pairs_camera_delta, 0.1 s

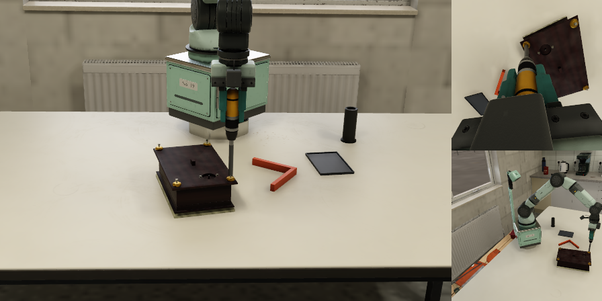R 14 -79 1450, -2 93 37, -100 -1 -4, 30. Camera 710, 2 -93 -38

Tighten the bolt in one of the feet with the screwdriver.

position x=+0 y=+4 z=+1 rotation rx=+0.2 ry=+0.1 rz=-0.1 grip=-30
